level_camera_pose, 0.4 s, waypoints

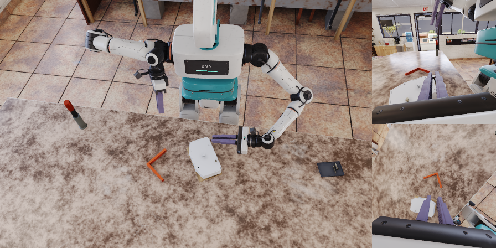R -198 1087 781, -4 94 -34, -29 32 90, 21. L 50 1283 722, -97 16 18, 17 -10 98, 11. Base. Camera 2176, -6 84 54, 100 7 0
R450772445496594466471532590021 L513821431403516518517490598011 B500500500

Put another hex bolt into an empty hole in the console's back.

R451772445496594466471531590021 L508828432403511520520500598000
